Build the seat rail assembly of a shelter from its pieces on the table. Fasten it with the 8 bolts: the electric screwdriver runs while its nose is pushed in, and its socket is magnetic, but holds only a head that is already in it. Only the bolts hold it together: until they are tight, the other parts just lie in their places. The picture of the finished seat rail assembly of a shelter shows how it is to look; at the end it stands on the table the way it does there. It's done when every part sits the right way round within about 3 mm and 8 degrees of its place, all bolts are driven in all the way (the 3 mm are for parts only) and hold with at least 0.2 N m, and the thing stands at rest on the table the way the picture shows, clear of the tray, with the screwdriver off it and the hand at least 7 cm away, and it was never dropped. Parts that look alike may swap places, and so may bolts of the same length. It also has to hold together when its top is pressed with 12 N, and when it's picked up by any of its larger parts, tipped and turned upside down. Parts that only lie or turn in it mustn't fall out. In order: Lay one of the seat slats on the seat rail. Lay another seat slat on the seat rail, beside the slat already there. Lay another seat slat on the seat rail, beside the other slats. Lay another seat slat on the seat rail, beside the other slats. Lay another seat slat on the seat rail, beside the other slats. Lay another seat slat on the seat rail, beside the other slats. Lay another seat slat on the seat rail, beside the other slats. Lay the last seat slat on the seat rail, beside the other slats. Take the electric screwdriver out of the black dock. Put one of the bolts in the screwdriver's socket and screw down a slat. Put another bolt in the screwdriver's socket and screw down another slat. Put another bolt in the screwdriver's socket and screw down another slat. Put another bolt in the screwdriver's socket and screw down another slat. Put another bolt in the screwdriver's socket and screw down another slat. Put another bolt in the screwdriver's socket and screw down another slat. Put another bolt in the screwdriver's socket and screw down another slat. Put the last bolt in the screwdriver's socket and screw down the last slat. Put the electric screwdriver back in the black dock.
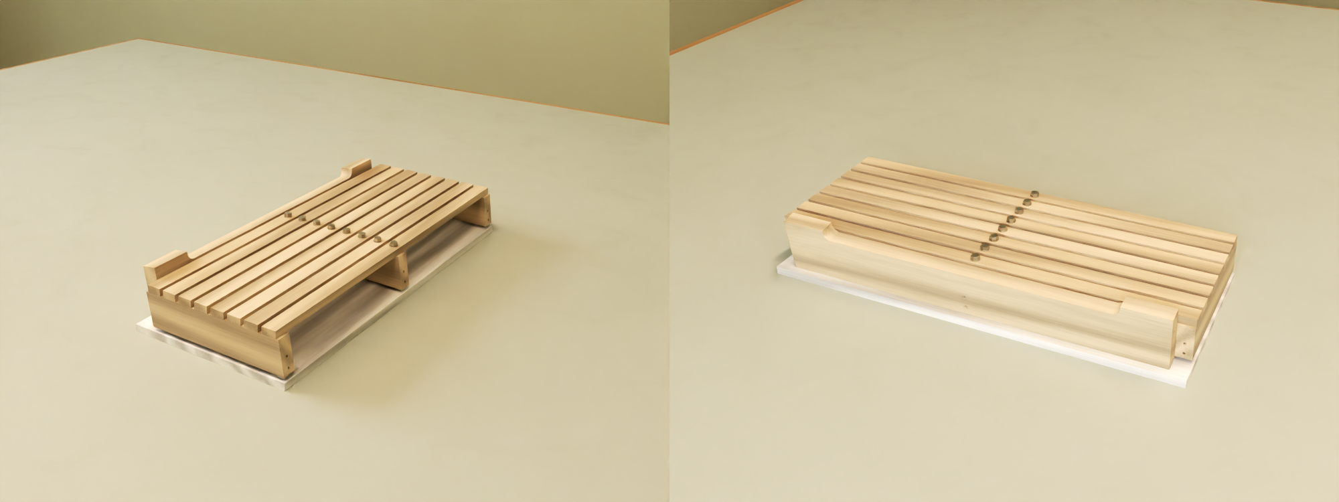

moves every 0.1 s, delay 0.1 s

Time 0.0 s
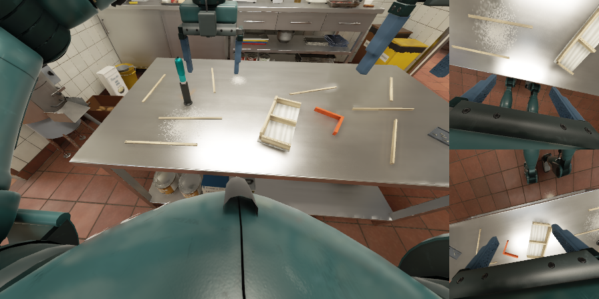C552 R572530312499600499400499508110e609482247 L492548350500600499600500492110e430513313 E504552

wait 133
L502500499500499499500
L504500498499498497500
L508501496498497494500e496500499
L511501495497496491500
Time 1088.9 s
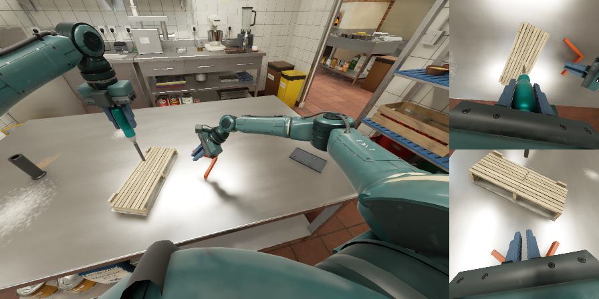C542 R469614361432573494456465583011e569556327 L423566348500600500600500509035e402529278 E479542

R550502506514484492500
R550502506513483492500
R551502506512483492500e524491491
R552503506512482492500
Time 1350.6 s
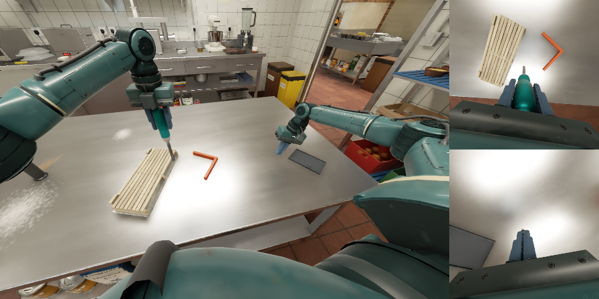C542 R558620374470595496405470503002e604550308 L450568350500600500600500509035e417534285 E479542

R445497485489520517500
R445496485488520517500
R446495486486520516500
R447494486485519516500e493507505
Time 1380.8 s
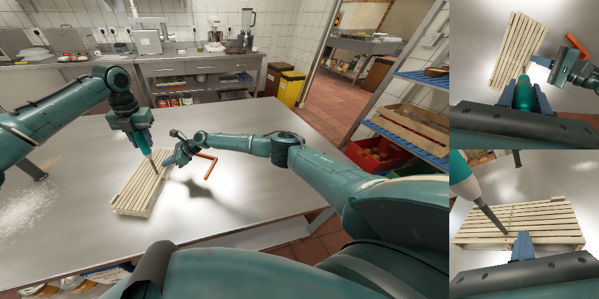C542 R434620357417555494492500600000e542569324 L430585347500600500600500508035e402543278 E479542

L500502500
L500499500
hold
hold
hold
hold
hold
hold
L500500500
L500501500
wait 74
R500501500 L500502500
L500503500
R500502500 L500505500
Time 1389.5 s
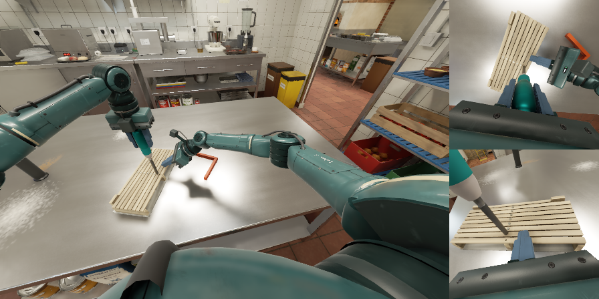C542 R434620357417555494492500600000e541569325 L430585347500600500600500508035e402543279 E479542

L499505500
L499505500
R500501500 L500505500
hold
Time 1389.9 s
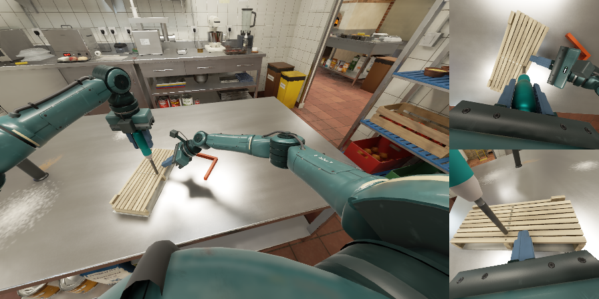C542 R434620357417555494492500600000e541570325 L430586347500600500600500508035e402544278 E479542

R500502501
hold
hold
R499502500 L500505501
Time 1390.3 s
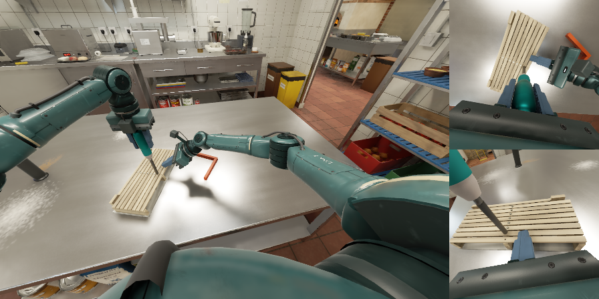C542 R434621358417555494492500600000e541570324 L430586347500600500600500509035e402544279 E479542

hold
hold
hold
hold
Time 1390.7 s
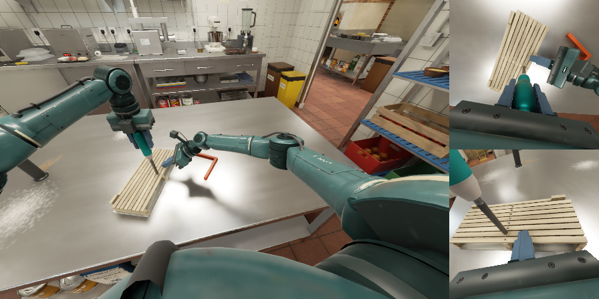C542 R434621358417555494492500600000e541570324 L430586347500600500600500509035e402544279 E479542

L499504500
hold
hold
L500505501
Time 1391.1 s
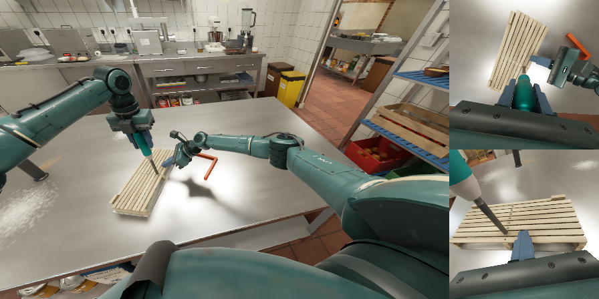C542 R434621358417555494492500600000e541570324 L430586347500600500600500509035e402544279 E479542

hold
hold
R500501501
L500504500501500500500
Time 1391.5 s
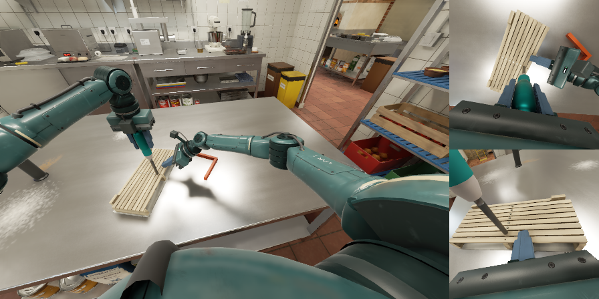C542 R434621358417555494492500600000e541570324 L430586348500600500600500509035e402544279 E479542

hold
hold
hold
hold
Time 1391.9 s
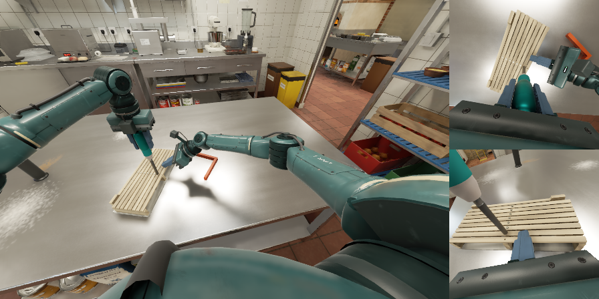C542 R434621358417555494492500600000e541570324 L430586347500600500600500509035e402544279 E479542

hold
L499504501
hold
hold
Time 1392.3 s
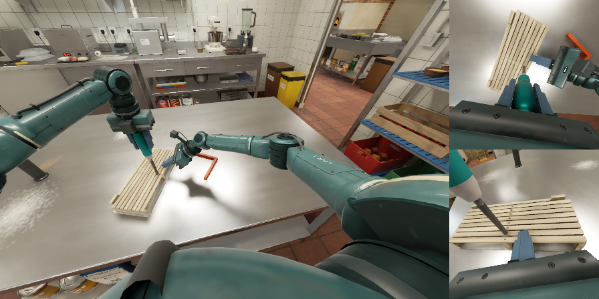C542 R434621358417555494492500600000e541570324 L430586347500600500600500508035e402544279 E479542

L500504501
L500505501
hold
hold
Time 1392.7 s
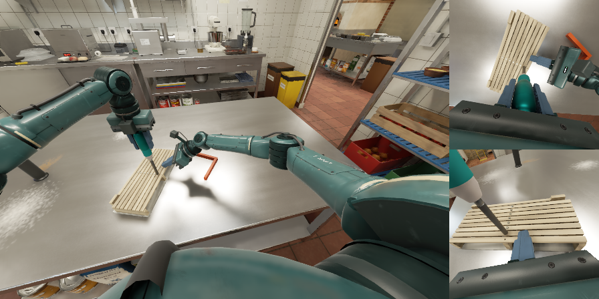C542 R434621358417555494492500600000e541570324 L430587347500600500600500509035e402544279 E479542

L499504501
hold
hold
hold
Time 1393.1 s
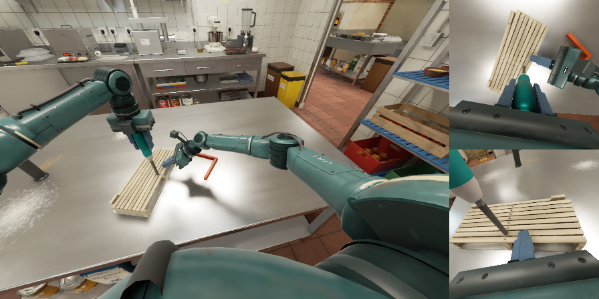C542 R434621358417555494492500600000e541570324 L430587347500600500600500508035e402544279 E479542

hold
hold
L500505501
hold
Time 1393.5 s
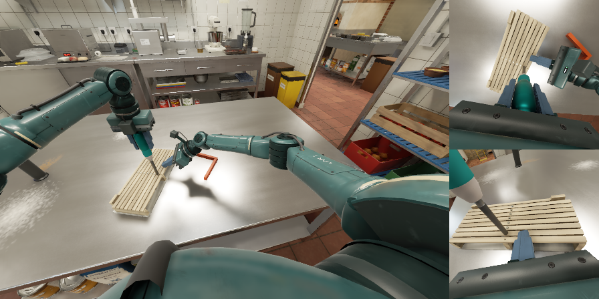C542 R434621358417555494492500600000e541570324 L430587347500600500600500509035e402544279 E479542

hold
L499504501
hold
hold
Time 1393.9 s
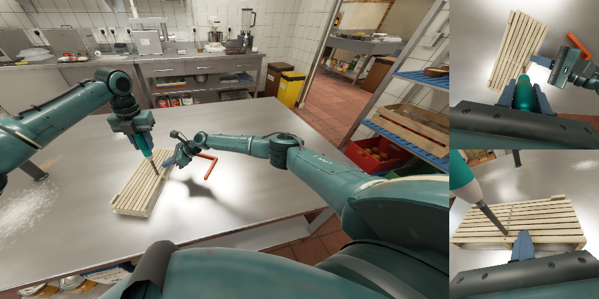C542 R434621358417555494492500600000e541570324 L430587347500600500600500508035e402545279 E479542

hold
hold
hold
L500502501
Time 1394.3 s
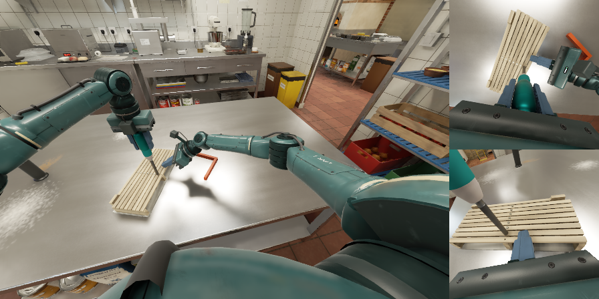C542 R434621358417555494492500600000e541570324 L430587347500600500600500509035e402545279 E479542

L500500500
L500499500
R500501500 L499499500
hold
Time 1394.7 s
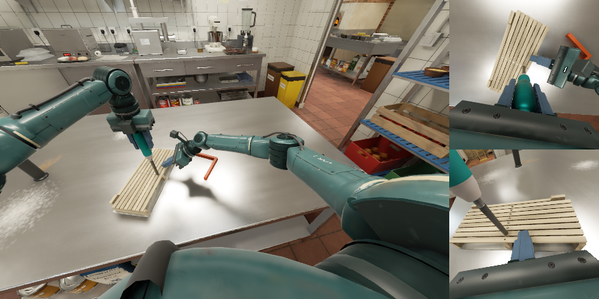C542 R434621358417555494492500600000e541570324 L430586347500600501600500509035e402544278 E479542

hold
hold
hold
hold
